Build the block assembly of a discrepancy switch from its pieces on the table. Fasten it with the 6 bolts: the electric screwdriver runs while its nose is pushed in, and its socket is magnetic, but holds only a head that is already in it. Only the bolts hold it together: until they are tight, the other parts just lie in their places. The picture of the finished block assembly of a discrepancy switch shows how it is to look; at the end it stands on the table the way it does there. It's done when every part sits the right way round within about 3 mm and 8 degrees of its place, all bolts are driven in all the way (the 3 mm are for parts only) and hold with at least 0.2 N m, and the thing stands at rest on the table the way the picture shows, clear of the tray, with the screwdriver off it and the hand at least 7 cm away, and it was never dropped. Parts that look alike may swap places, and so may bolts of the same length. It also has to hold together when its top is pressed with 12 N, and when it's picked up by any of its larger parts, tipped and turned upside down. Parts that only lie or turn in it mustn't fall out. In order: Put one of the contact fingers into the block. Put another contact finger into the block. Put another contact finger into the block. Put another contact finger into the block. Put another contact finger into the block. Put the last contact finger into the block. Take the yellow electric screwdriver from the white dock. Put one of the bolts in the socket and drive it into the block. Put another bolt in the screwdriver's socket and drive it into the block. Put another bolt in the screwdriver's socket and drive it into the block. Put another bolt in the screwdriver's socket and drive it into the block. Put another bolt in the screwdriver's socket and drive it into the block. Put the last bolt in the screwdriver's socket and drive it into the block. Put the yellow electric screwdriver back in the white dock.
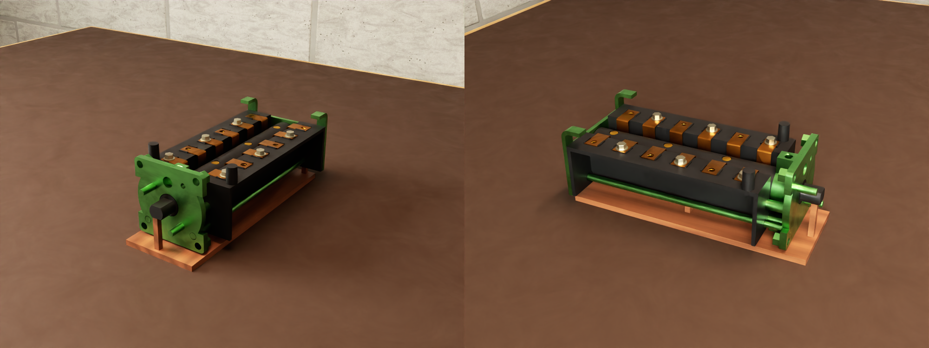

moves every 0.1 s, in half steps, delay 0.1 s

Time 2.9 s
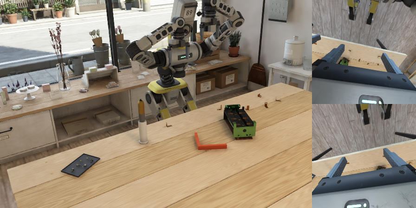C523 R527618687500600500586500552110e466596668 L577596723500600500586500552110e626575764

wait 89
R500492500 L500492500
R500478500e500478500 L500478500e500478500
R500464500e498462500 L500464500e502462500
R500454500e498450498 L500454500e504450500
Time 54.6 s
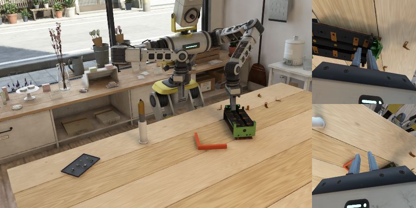C523 R524645611500600500536500593023e452584606 L591666618507600500496500600017e625573665

L500514500
L500514500
L500514500
L500510500
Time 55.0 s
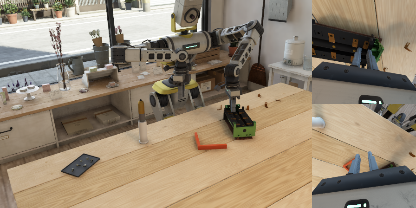C523 R524645611500600500536500593023e452584606 L591669618507600500496500600017e625574664

hold
hold
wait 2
L500502500500500500483
hold
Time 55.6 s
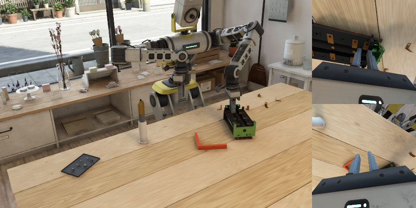C523 R524645611500600500536500593023e452584606 L591671618507600500496500600016e625575664

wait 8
L500500500
L500498500
L500496500
hold
hold
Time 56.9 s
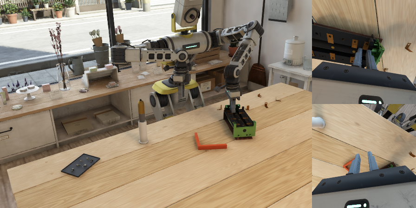C523 R524645611500600500536500593023e452584606 L591670618507600500496500600013e625575664

hold
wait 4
L502498500506498501500
L502496504518496502500
L502498504522496498500
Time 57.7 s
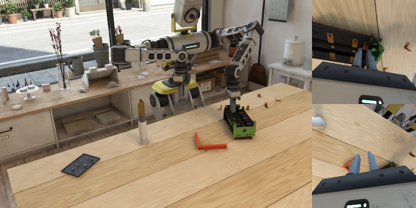C523 R524645611500600500536500593023e452584606 L592670618506600504495496600013e625575664

L500502502513498493500
L500504502505500489500
L500506502
L500504498
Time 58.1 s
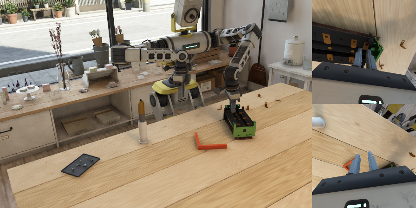C523 R524645611500600500536500593023e452584606 L592670618511599513493488599013e622578661

hold
L500500496
hold
hold
hold
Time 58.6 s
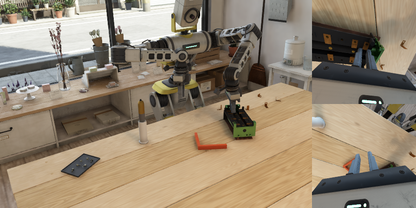C523 R524645611500600500536500593023e452584606 L592670618511599513493488599013e621578661

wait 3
L500500500500500500515
L500500500500500500504
hold
L498496502
L500490500
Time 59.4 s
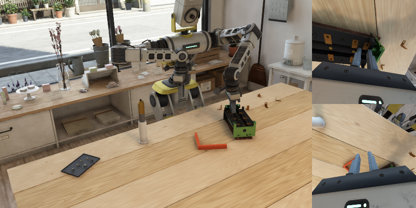C523 R524645611500600500536500593023e452584606 L592670618511599513493488599017e621578661

L500482498
L500476498
L500472500
L500472502
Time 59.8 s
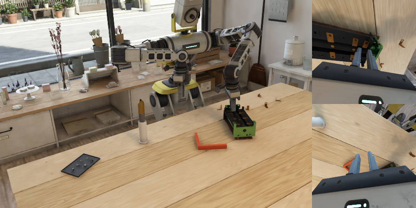C523 R524645611500600500536500593023e452584606 L592667618511599513493488599017e621576661

L500480500
L500492500
hold
hold
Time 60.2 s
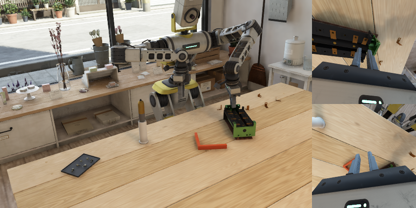C523 R524645611500600500536500593023e452584606 L592663618511599513493488599017e622574663

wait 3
L502502500496500502500
L502508500487502511500
L502512502482502518500
L500512500484502518500
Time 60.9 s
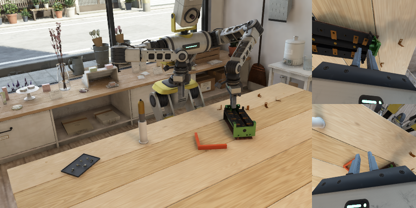C523 R524645611500600500536500593023e452584606 L592663618507599509494492599017e624574664

L498512498489502511500
L498512498494502505500
L500510500
hold
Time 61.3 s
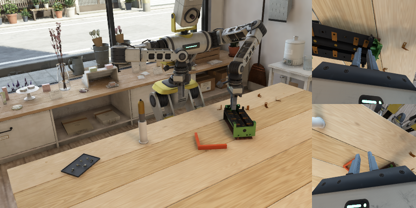C523 R524645611500600500536500593023e452584606 L592666618498600500496500600017e630575668

hold
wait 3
L500504500
L500510500
L500514500
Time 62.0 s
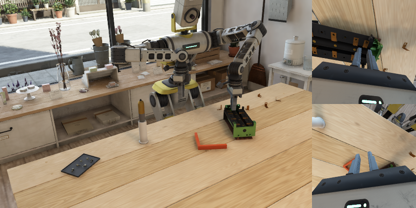C523 R524645611500600500536500593023e452584606 L592667618499600500496500600017e630575667

L500514502
L500514502
L500514500
L500510500
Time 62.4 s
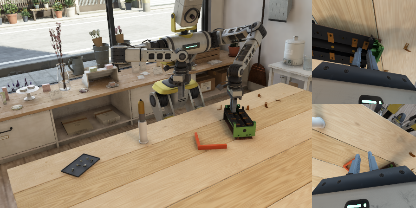C523 R524645611500600500536500593023e452584606 L592670618499600500496500600017e630577667

hold
hold
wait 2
L502500500500500500483
hold
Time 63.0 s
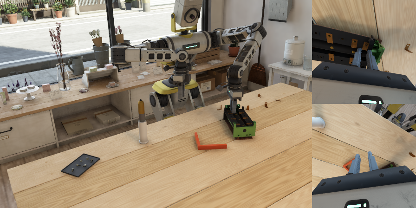C523 R524645611500600500536500593023e452584606 L592671618499600500496500600017e630578666

hold
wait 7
L500498500
L500496500
hold
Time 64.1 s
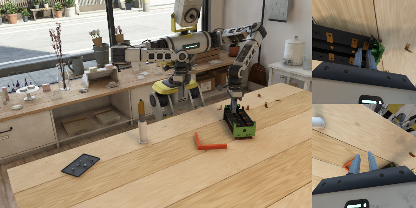C523 R524645611500600500536500593023e452584606 L592671618499600500496500600013e630578667

L500498500
hold
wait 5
L500498500506498497500
L500496502517496490500
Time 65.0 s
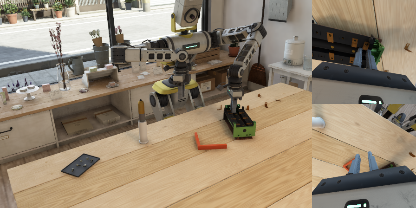C523 R524645611500600500536500593023e452584606 L592670618499600500496500600013e630577667

L498494504523496486500
L498498504514498484500
L498504502505500487500
hold
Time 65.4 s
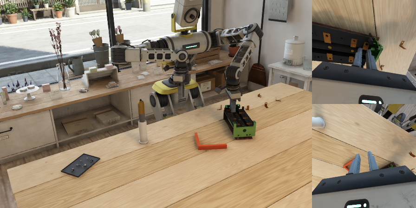C523 R524645611500600500536500593023e452584606 L592670619507599512493489599013e624578662

L500504498
L502502496
hold
L500500498
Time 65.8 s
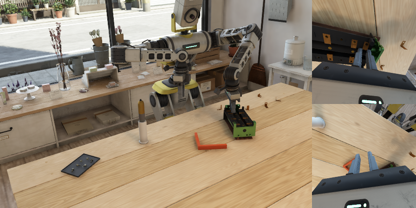C523 R524645611500600500536500593023e452584606 L592670618510599512493489599013e622578661

hold
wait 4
L500500500500500500515
L500500500500500500504
hold
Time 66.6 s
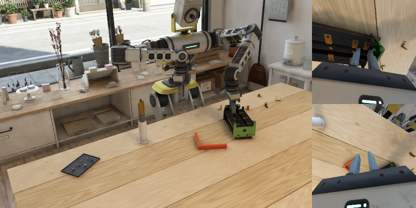C523 R524645611500600500536500593023e452584606 L592670618510599512493489599022e622578661

L500496502
L502490502
L502480500
L502472500
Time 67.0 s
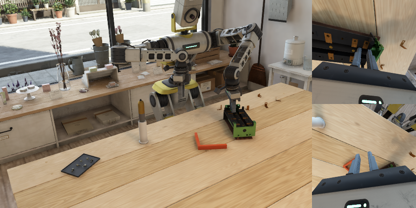C523 R524645611500600500536500593023e452584606 L592669618510599512493489599017e623578661

L500468500
L500470500
L500480500
hold
